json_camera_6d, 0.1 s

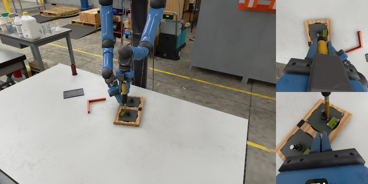R -104 76 1212, 46 88 -12, -79 34 -52, 7. L -79 -7 1064, -6 91 42, -93 -20 30, 31. Base. Camera 791, 1 -83 -55
{"right": {"position": [-0.104, 0.076, 1.212], "rotation": [0.418, -0.329, -0.847, -0.786, 0.336, -0.518], "gripper": 0.007}, "left": {"position": [-0.079, -0.007, 1.064], "rotation": [-0.360, 0.370, -0.856, -0.931, -0.203, 0.304], "gripper": 0.031}, "base": [0.000, 0.000, 0.000]}

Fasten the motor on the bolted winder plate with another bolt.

{"right": {"position": [-0.104, 0.076, 1.212], "rotation": [0.418, -0.329, -0.847, -0.786, 0.337, -0.518], "gripper": 0.009}, "left": {"position": [-0.080, -0.009, 1.065], "rotation": [-0.360, 0.376, -0.854, -0.931, -0.205, 0.302], "gripper": 0.000}, "base": [0.000, 0.000, 0.000]}
